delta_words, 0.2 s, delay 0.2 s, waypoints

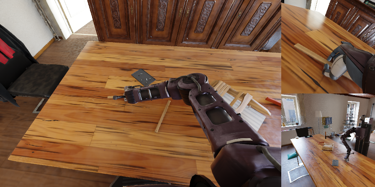R -93 612 432, -25 97 6, -3 -7 100, 4, tips 15 26 90, 15 49 92, 6 38 53, -8 35 47, -18 34 43. Base. Head -4 53. Camera 612, 0 80 60, 100 0 0

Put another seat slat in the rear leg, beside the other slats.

R up 60 ccw 1 close 4t501507497i501493497m500500500r500500500l500500500 B500500500 E498500
